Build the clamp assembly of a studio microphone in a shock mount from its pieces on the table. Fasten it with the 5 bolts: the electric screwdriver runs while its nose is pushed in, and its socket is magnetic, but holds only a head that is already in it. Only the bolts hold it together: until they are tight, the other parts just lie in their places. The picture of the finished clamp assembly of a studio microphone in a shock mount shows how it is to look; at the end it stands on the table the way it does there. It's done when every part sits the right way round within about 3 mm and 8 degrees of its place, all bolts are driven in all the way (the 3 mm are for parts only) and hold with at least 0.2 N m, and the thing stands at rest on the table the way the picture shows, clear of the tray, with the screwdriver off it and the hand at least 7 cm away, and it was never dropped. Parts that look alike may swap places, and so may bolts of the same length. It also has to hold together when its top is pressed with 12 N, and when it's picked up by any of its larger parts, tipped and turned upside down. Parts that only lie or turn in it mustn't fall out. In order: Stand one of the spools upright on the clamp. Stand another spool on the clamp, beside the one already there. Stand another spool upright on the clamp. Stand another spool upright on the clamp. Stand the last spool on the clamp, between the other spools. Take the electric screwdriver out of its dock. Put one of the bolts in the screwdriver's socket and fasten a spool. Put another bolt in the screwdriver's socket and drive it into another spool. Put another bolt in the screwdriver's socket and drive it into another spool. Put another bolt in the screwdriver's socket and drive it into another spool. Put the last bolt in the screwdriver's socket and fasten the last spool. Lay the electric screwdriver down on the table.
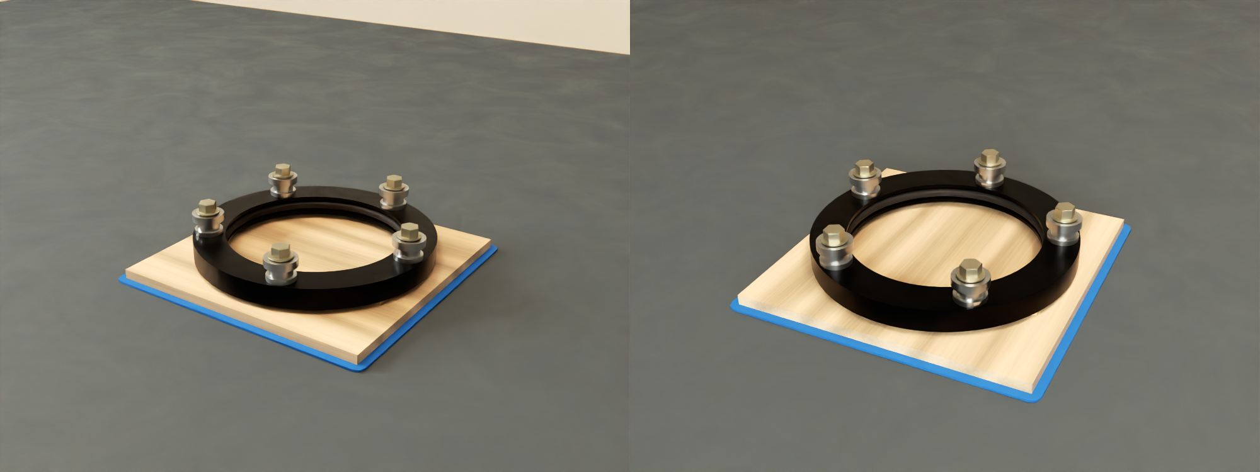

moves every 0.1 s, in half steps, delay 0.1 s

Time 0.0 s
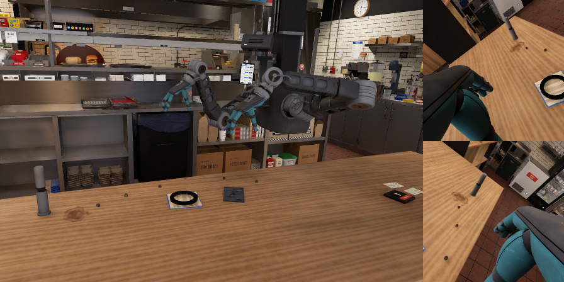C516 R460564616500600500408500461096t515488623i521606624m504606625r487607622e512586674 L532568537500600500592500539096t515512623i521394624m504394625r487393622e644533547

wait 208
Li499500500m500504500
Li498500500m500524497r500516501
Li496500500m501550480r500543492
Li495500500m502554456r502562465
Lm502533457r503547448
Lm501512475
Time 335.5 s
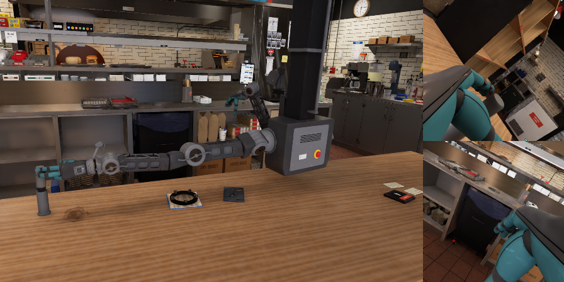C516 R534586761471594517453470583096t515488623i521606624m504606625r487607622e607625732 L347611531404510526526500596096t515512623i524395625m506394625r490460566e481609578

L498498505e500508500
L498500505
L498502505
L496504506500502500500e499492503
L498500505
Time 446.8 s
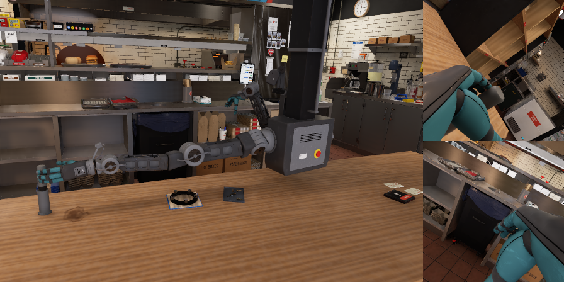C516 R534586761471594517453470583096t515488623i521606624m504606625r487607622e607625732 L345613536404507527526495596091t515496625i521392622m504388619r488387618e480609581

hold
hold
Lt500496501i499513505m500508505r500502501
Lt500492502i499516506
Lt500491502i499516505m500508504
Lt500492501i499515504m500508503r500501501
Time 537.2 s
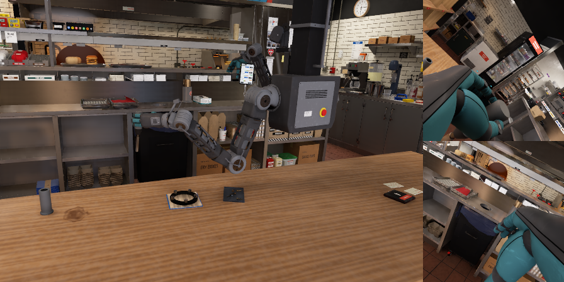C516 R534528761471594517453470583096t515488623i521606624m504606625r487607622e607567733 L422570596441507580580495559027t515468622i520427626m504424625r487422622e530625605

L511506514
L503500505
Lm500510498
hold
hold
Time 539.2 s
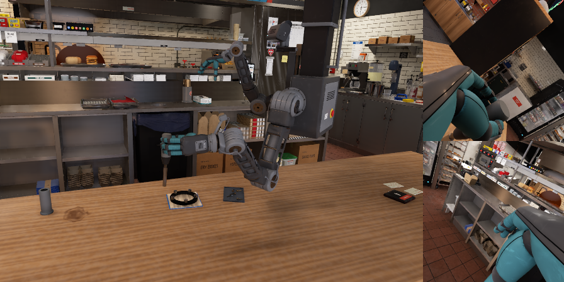C516 R492528693466594502420470552096t515488623i521606624m504606625r487607622e572567705 L470572499412506547547496588027t515468622i520427626m504424625r487422622e561626559

B482514581
B483515579
L500500500 B485516577
B487516574
B488515569
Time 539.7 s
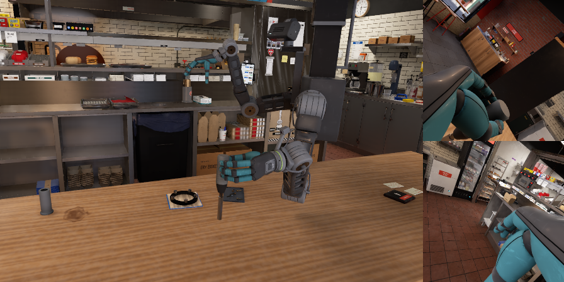C516 R480528640467594492408470526096t515488623i521606624m504606625r487607622e553567674 L517572447402506519518496598027t515468622i520427626m504424625r487422622e587626532

Lr501503500 B490514563
B492513557
B494511550
B495509543
B496508535
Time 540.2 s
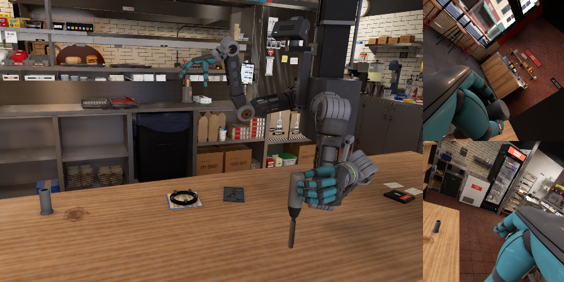C516 R480528596470594484405470504096t515488623i521606624m504606625r487607622e542567644 L561571418400506495495496600027t515468622i520427626m504424625r487422622e612626516

B498506526
B499504516
B499502507
hold
hold
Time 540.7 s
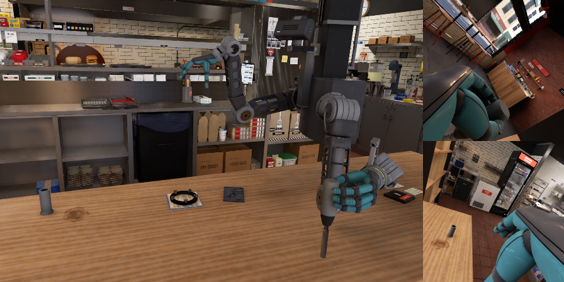C516 R481528586471594483405470499096t515488623i521606624m504606625r487607622e541567637 L572572412401506490489496599027t515468622i520427626m504424625r487422622e617626513

hold
hold
hold
hold
hold
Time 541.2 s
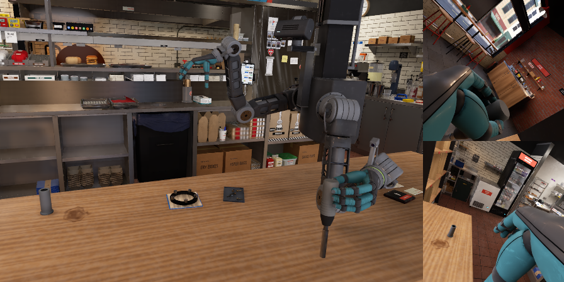C516 R481528586471594483405470499096t515488623i521606624m504606625r487607622e541567637 L572572413401506490489496599027t515468622i520427626m504424625r487422622e617626513

hold
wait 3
L493500503499502498500
L482500509497502495500
L465502519497506488500
L446504531493510481500
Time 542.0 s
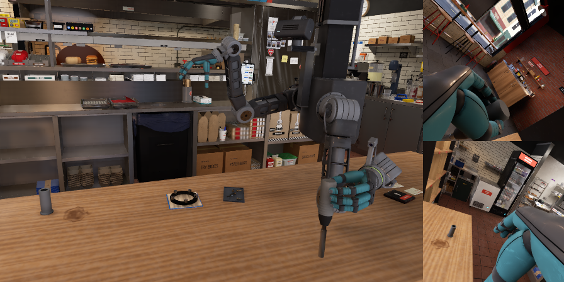C516 R481528586471594483405470499096t515488623i521606624m504606625r487607622e541567637 L570572414401508490490497599027t515468622i520427626m504424625r487422622e617626513

L433508541490512476500
L424512550490514471500
L423518557490516469500t503469485
L425522561488516470500
L428526562488516470500r500504499
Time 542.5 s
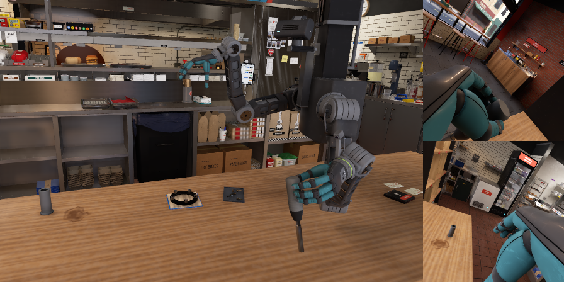C516 R481528586471594483405470499096t515488623i521606624m504606625r487607622e541567637 L552576426405531500502506600027t515468622i520427626m504424625r487422622e619626513

L429528559487516469500e521498488
L428530557487516469500
L428534553488516470500r500503500
L428536553488516470500e498494479
L429536555488516470500
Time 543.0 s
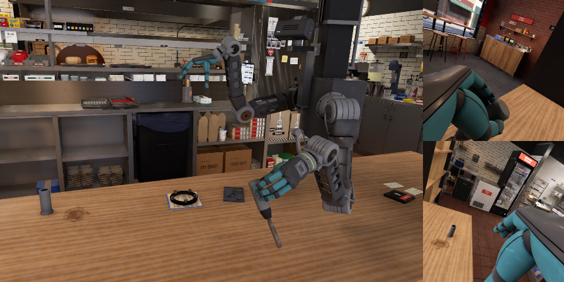C516 R481528586471594483405470499096t515488623i521606624m504606625r487607622e541567637 L533586443418557508520514597027t516468622i520427626m504424625r487423622e621626511

L431540556488516470500
L431544556489514472500
L431546554489514472500
L430546552489514472500
L431548549489514472500
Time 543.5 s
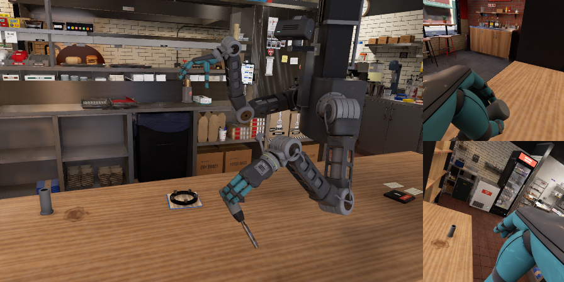C516 R481528586471594483405470499096t515488623i521606624m504606625r487607622e541567637 L514599458438578511537517591027t516468622i520427626m504424625r487424622e617624505

L432550548489514472500r500503500
L435550549490514474500i500523494
L433550550490514474500
L432552553490514474500r500503499
L434552552488514475500e445482498
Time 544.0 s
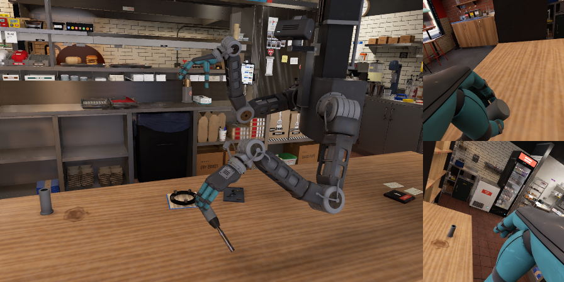C516 R481528586471594483405470499096t515488623i521606624m504606625r487607622e541567637 L496614472462592509553514584027t516467622i521427626m504425625r487425622e605620502

L437556553490514474500
L438560550490512474500
L436562551490512476500r500501500
L437562548490512478500
L442562546490512478500t503470486
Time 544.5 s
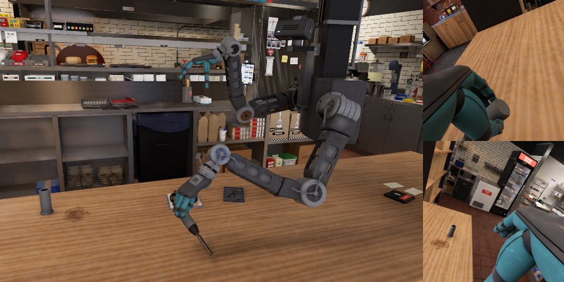C516 R481528586471594483405470499096t515488623i521606624m504606625r487607622e541567637 L480630486487599502565507575026t516467622i521427626m504425625r487426622e589615505

L449560542490510480500
L459548535493508486500r501505499
L473534522495506489500
L484520512497504495500
hold
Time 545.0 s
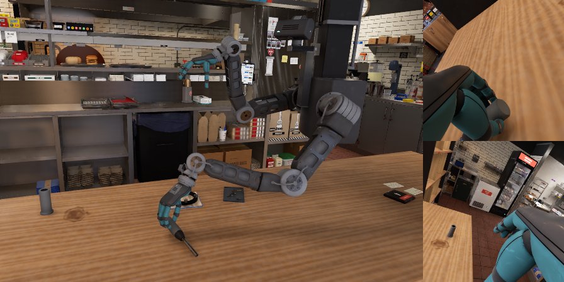C516 R481528586471594483405470499096t515488623i521606624m504606625r487607622e541567637 L468645495503600495572501569026t517467622i521427626m504425625r487428621e575610512

hold
hold
hold
Lt501470486
hold
hold
Lr500503500
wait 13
Lt500470486
hold
hold
hold
hold
hold
Lm501509497
hold
hold
Lm500508497
hold
hold
hold
hold
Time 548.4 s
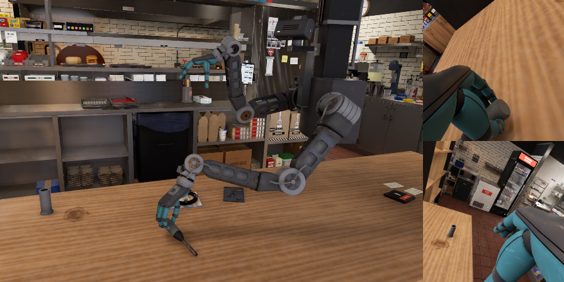C516 R481528586471594483405470499096t515488623i521606624m504606625r487607622e541567637 L467646496504600495573501569026t517467622i521427626m505425625r487428621e574609512

hold
hold
Li499524493
hold
hold
Lm501508498
hold
Lr500502500
hold
hold
hold
hold
hold
hold
Lt500470486
hold
hold
hold
hold
hold
hold
hold
hold
hold
Lm500508498
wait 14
L500500500
L500504500
L497506499
L497508499
L499508498t499470486
L500510500r501502501
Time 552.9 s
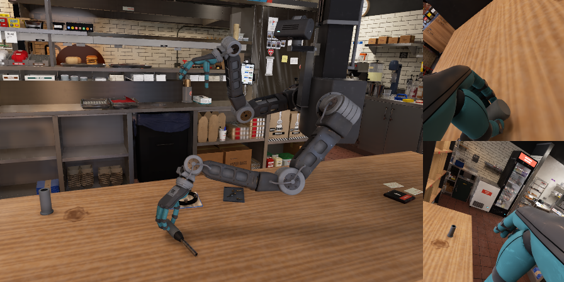C516 R481528586471594483405470499096t515488623i521606624m504606625r487607622e541567637 L467647496504600495573501569026t516467622i521427626m505425625r487428621e574609513

L500512500
L500514500
L500514500
L502512499r500504500
L502496499
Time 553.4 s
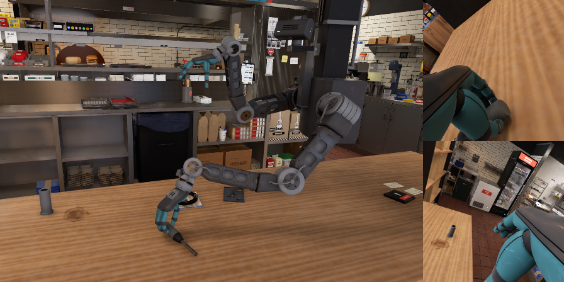C516 R481528586471594483405470499096t515488623i521606624m504606625r487607622e541567637 L467650496504600494573501569026t516467622i521427626m505425625r488427622e574609513

Lt500470486
hold
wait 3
Lt500472488i500523493
L500502500t500486495i500511498m500504499r500502500
Lt500501500i500499500m500499500r500499500
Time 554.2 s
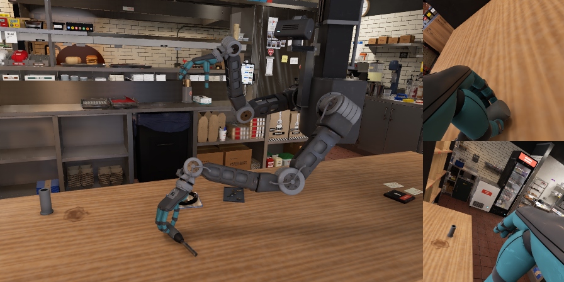C516 R481528586471594483405470499096t515488623i521606624m504606625r487607622e541567637 L467650496504600495573501569026t516468622i521427626m505425625r487427622e574609513

L500502500502500499500t500502500i500497500m500497500r500497500
Lt500503500i500496500m500495500r500495500
Lt499516501i500490499m500489500r500488500
Lt499521501i500489499m500488500r500488500
Lt499517501i500493499m500494500r500493500
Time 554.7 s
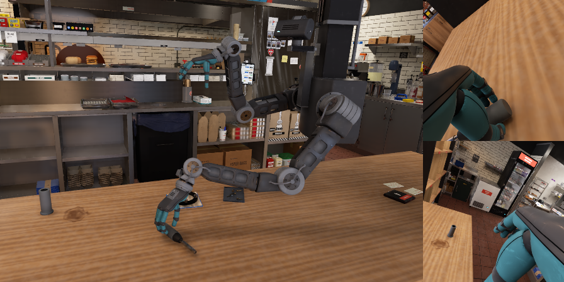C516 R481528586471594483405470499096t515488623i521606624m504606625r487607622e541567637 L467650496504600495573500569046t515478623i521418626m504416625r487418622e574609513

Li500498500m500501500
Li500501500
Lt500501500
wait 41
L500496500
L499490498
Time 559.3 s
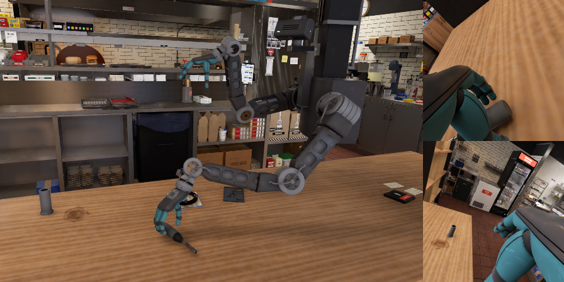C516 R481528586471594483405470499096t515488623i521606624m504606625r487607622e541567637 L467650496504600495573500569061t515491624i521415625m504415625r487413622e574609513

L498478496
L497466499
L498458501
L500458500
L502466499
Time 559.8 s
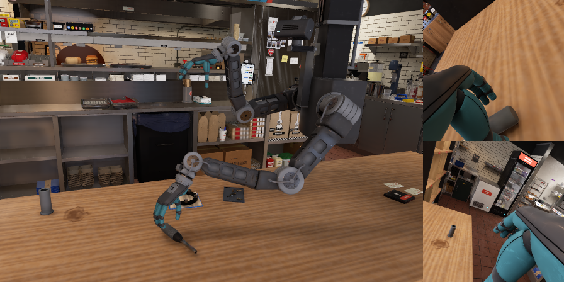C516 R481528586471594483405470499096t515488623i521606624m504606625r487607622e541567637 L466643496504600495573500569061t515491624i521415625m504415625r487413622e573608512

L502478499
L502490499
hold
hold
hold
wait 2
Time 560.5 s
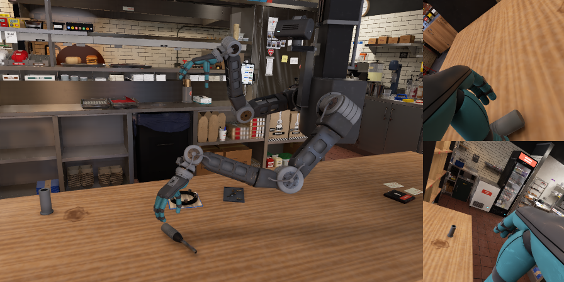C516 R481528586471594483405470499096t515488623i521606624m504606625r487607622e541567637 L467638496504600495573500569061t515491624i521415625m504415625r487413622e572608512

Lt500502501i500498501m500499500r500501500
Lt500508501i501491501m500494501r500513497
Lt500515500i502486500m501487501r501536481
Lt501517498i502487499m502482500r503544457
Lt501513498i502489498m502485499r503529452
Lr502509466
Lr500499487
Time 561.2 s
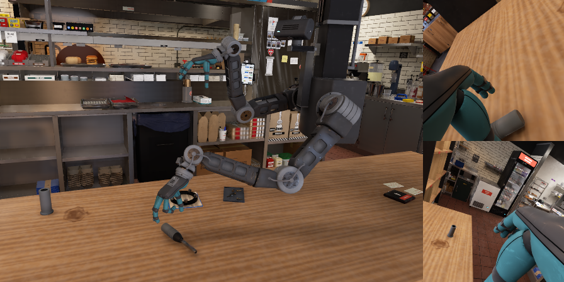C516 R481528586471594483405470499096t515488623i521606624m504606625r487607622e541567637 L467638496504600495573500569096t515510623i523398625m506397626r490460581e572608512

Lr500500495
hold
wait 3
Lt499487502i500511501m500508500
L497502499496502497500t499483502i500515501m500512500
L494506501492506493500t500485501i500513500m500512500
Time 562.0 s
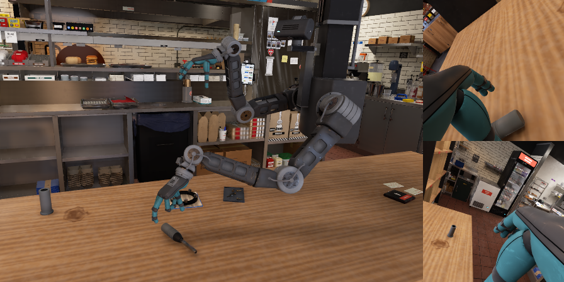C516 R481528586471594483405470499096t515488623i521606624m504606625r487607622e541567637 L467638496504600495573500569096t515510624i524398625m507395625r490460566e572608512

L487508502488508490500t500490500i500511500m500512500
L484508503488508488500t500497499i500505500m500511500
L488506503490508489500t500496500i500504500m500505500
L493504503493506495500t500498500i500501500m499500500
L498502501496502497500t500491500i500504500m500502500r500500499
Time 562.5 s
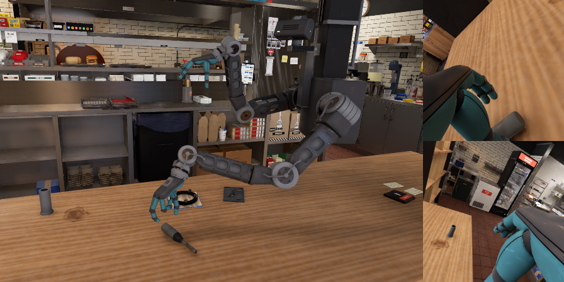C516 R481528586471594483405470499096t515488623i521606624m504606625r487607622e541567637 L464639496512598486577500564063t515493624i524415625m507414625r490460566e568604513

Lt501486499i499507500m500506499r500500497
Lt500501500i500499500m500502500r500500499
Li500497500r500500502
hold
hold
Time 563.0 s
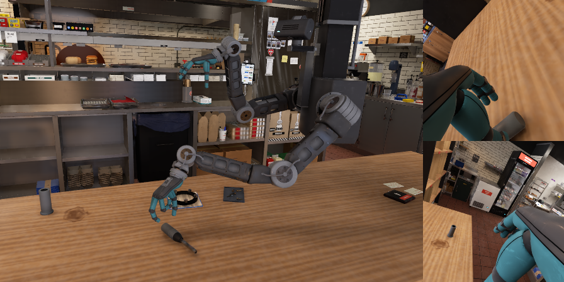C516 R481528586471594483405470499096t515488623i521606624m504606625r487607622e541567637 L464640496513598484578500563056t515488625i524417625m506416625r490460565e567603513

hold
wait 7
L498504501
L499508503500498500500
L499512503
L500518500500496500500
